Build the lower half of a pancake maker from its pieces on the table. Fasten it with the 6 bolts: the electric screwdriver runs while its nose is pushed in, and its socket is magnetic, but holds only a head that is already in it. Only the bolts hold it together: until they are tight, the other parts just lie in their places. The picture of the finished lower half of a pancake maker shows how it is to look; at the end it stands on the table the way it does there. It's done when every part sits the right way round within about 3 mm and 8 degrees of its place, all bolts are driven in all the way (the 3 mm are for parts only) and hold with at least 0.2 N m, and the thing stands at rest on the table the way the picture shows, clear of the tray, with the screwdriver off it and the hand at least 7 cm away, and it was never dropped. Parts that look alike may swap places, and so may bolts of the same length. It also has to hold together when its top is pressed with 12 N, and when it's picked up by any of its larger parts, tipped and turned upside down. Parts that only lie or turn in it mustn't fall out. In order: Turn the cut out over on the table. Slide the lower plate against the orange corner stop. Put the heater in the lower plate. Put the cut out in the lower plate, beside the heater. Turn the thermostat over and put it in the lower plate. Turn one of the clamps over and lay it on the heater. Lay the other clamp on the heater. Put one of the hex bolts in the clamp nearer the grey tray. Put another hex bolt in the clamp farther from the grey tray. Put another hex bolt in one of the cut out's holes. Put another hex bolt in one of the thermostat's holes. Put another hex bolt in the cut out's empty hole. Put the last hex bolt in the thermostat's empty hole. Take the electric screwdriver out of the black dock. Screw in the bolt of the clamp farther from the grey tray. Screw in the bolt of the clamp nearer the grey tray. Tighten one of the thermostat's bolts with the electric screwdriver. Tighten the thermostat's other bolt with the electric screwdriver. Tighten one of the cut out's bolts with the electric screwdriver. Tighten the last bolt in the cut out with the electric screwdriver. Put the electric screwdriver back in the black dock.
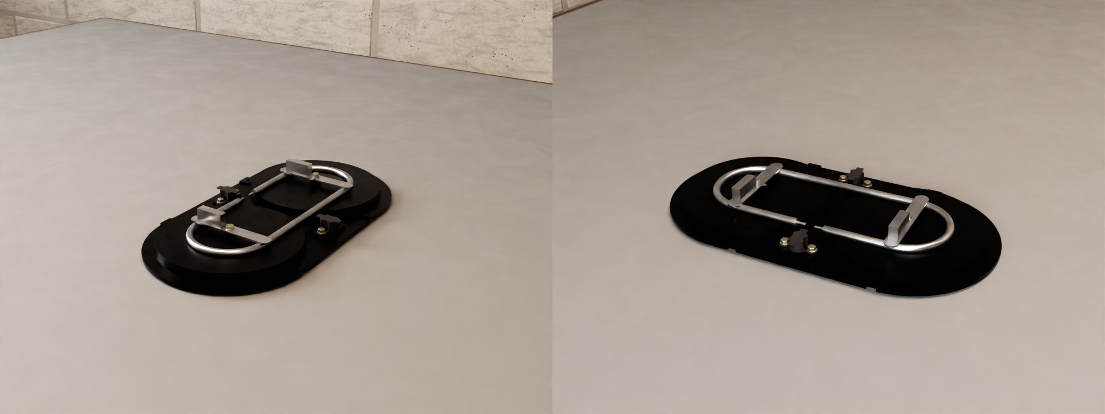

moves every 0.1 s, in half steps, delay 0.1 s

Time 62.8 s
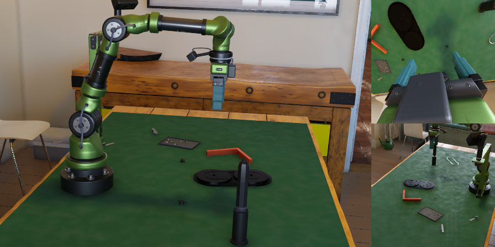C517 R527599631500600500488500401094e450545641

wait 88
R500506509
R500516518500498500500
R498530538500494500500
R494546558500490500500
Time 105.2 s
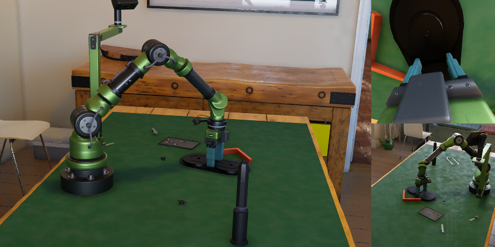C517 R531670696500600499455499411065e477565666

hold
R498502501498500501500
hold
hold
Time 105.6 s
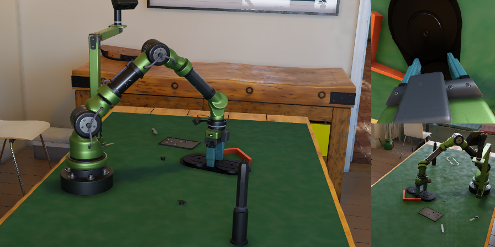C517 R531670696500600499455499411068e477565666

hold
hold
hold
R500500500
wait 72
R499494498
R499488498
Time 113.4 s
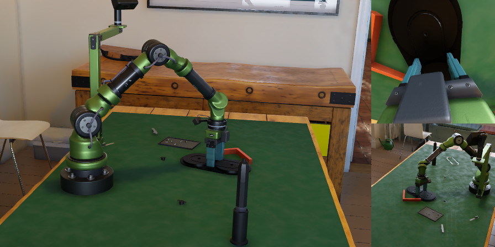C517 R531670696500600499455499411068e477565666

R500482500
R500476500
R497466493
R493460477500502500516
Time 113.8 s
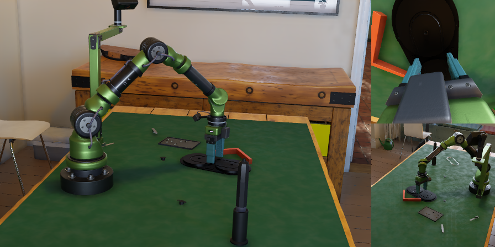C517 R531665696500600499455499411068e476564665

R488466451500504500500
R483476426500506500500
R481488407500508500500
R479496395500510500500
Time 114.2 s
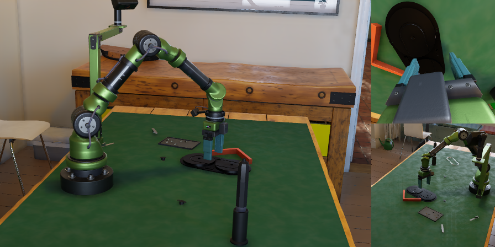C517 R528659684500600499452499412084e471557660

R477500391500510500500
R477502389498510501500
R480502388499510503500
R483502389501508502500
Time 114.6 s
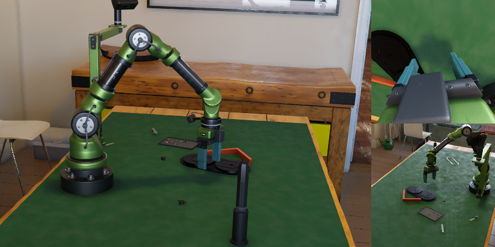C517 R523659660500600499445499416084e465552650

R476502392500508500500
R468500394500510500500
R468498394500510500500
R471498392498510501500
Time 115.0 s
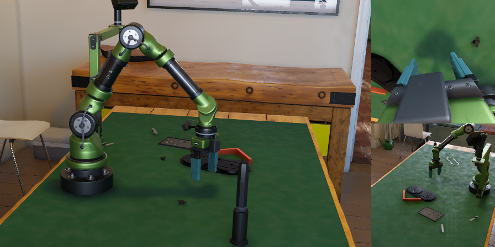C517 R518659637500600500440500420084e461550642

R473498391498510501500
R469502393500510500500
R469504391500510500500
R469504391498508501500
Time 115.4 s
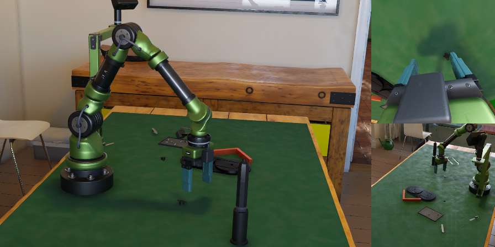C517 R512659614500600500434500425084e458549634

R467500392498508501500
R468498394500510500500
R468498394500510500500e493510452
R469500393500510500500
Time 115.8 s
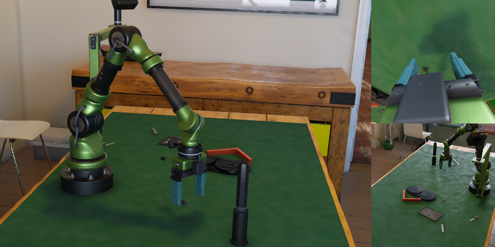C517 R505659591500600500429500429084e458550626

R469496393500510500500
R470494390500510500500
R481498390498508501500
R494504388498508501500
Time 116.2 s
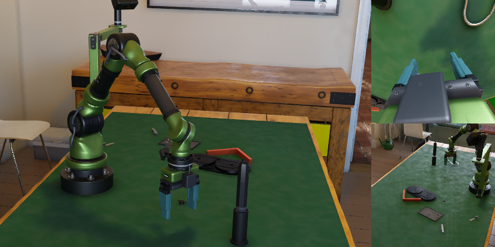C517 R499658568500600501424500434084e457554615

R503504388500510500500
R507502388499510498500
R507500388497508499500
R504502392497508499500
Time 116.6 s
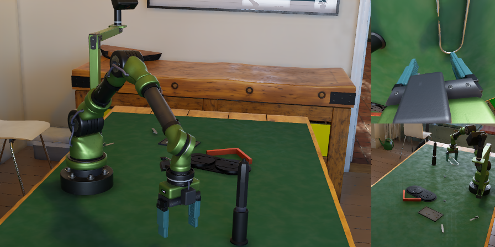C517 R500659544500600501420500440084e461564602

R502508402500508500500
R502516415500508500500
R503530441
R504540467
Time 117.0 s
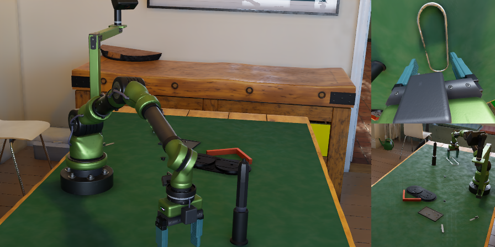C517 R500662524499600501417500444084e464579589

R502536486
R502526495
R501514497
hold
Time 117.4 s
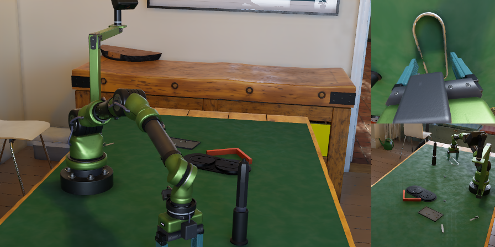C517 R500669521499600501417500444084e465587586

R500500500
hold
hold
hold
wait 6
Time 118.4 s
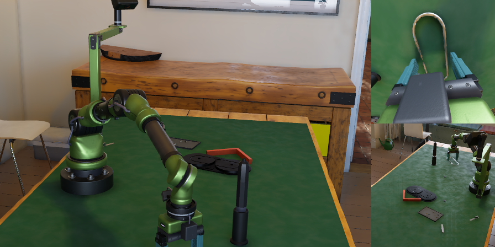C517 R500669521500600500417500444084e465587585

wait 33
R500502500
R498508501
R498514501
R496514502
R498512501
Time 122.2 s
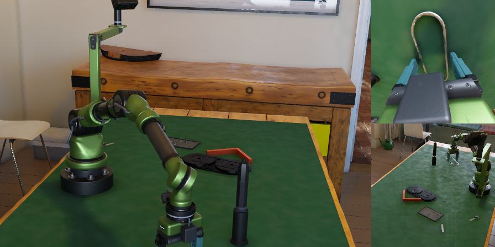C517 R500671521499600500417500444084e465587585

R498506501
hold
hold
R500500500500500500481
hold
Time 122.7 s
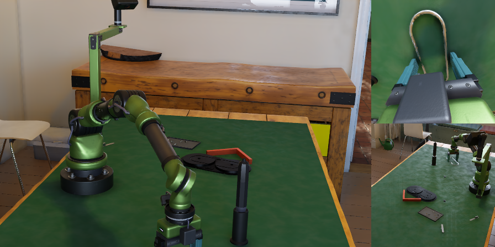C517 R500672522500600500417500444084e465587585

hold
hold
hold
hold
R500500500500500500495
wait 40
R500498500
R500492500
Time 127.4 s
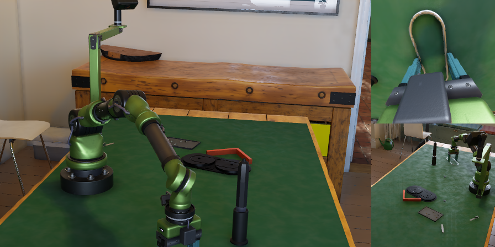C517 R500672522500600500417500444069e465587585

R500482500
R500468504500496500500
R501456515500492500500
R501460539500478500500
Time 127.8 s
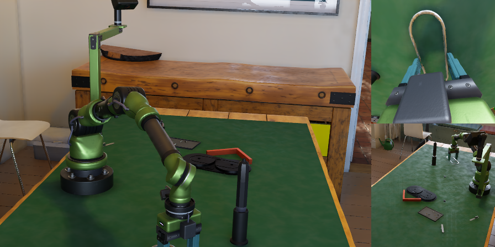C517 R500667522500600500418500443069e464585586

R498470567500462500500
R495482588500450500500
R492490601500442500500
R492498610501438502500
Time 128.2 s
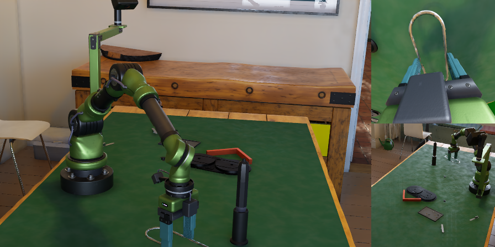C517 R499661537500600499438500421069e461571594

R496502613501438502500
R502504612501438502500
R508504611503436501500
R515504612503436501500
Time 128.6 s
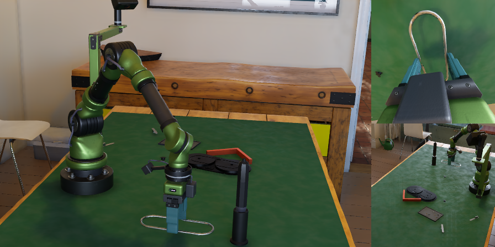C517 R499662561500600499481499402069e456559606

R522502611500436500500
R528500611500436500500
R531498607500436500500
R532500605500436500500
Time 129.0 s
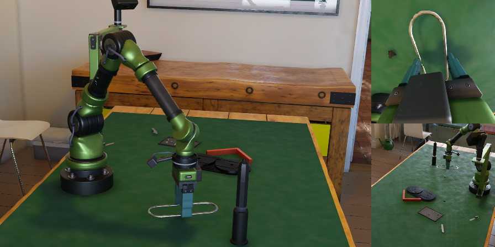C517 R503662585500600499528499404069e455553615

R532500605500434500500
R532500605503434501500
R532500605503434501500
R530500605500436500500
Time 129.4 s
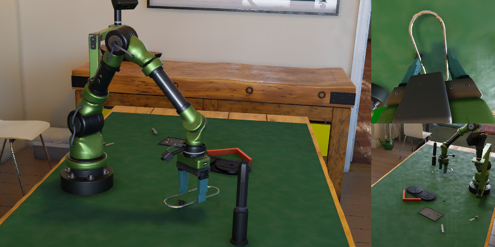C517 R510662607500600500570500429069e456551621

R531498607500434500500
R532496611500434500500
R534496610500434500500
R529498608500436500500
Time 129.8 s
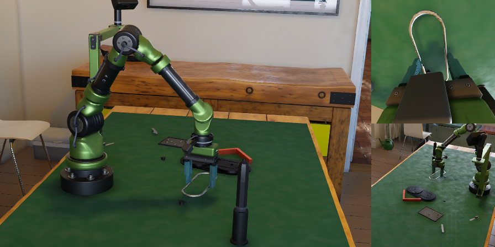C517 R516662630500600499596500471069e459551627

R524502606502434499500e528514513
R522502602502434499500
R522500602500434500500
R525500605500434500500
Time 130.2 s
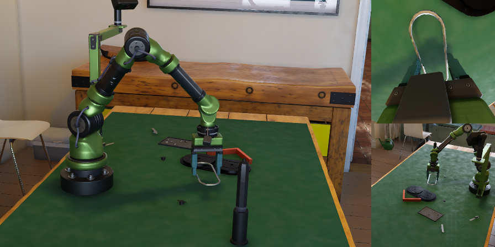C517 R521662653500600499598500520069e465553631

R528500606500436500500
R529498608500436500500
R527498609500434500500
R524502603502436499500
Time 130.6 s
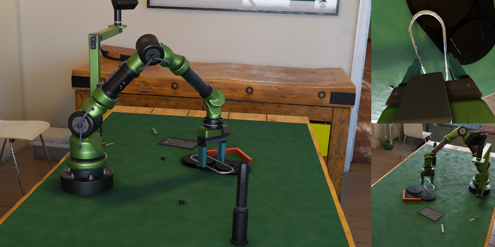C517 R527662676500600499577501563069e475559637

R521506592502442499500
R516514572502454499500
R509520551499468498500
R505520529499484498500
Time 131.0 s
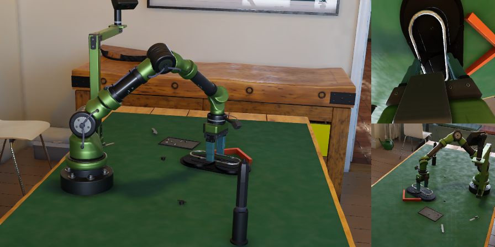C517 R531664694500600499547500588069e483567646

R503516512
R503510501
hold
hold
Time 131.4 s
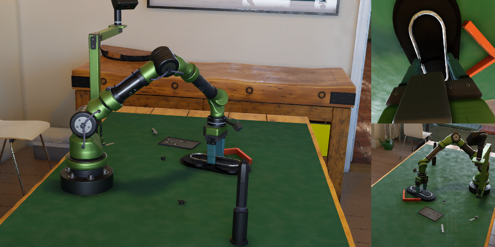C517 R531667696501600499543500590069e485570648

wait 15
R500502500
R500504500
R499504498
R500504500
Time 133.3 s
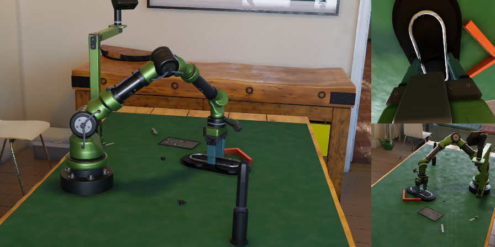C517 R531668696501600499543500590069e485570648

R500504500
R500506500
hold
hold
